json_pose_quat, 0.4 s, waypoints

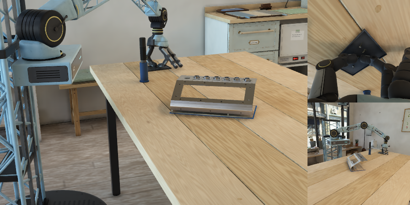R 515 735 9, -5 -12 -99, 87 -49 2, 5, tips 0 -15 158, 30 125 156, 0 13 160, -30 124 157. Camera 408 -1680 579, 3 95 -31, 100 -4 -3
{"arm": {"position": [0.515, 0.735, 0.009], "rotation": [0.038, 0.861, 0.504, -0.049], "gripper": 0.005, "thumb": [0.000, -0.015, 0.158], "index": [0.030, 0.125, 0.156], "middle": [0.000, 0.013, 0.160], "ring": [-0.030, 0.124, 0.157]}}

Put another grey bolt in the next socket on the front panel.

{"arm": {"position": [0.516, 0.735, 0.008], "rotation": [0.038, 0.860, 0.506, -0.051], "gripper": 0.000, "thumb": [0.000, -0.011, 0.158], "index": [0.030, 0.125, 0.157], "middle": [0.000, 0.009, 0.160], "ring": [-0.030, 0.125, 0.156]}}
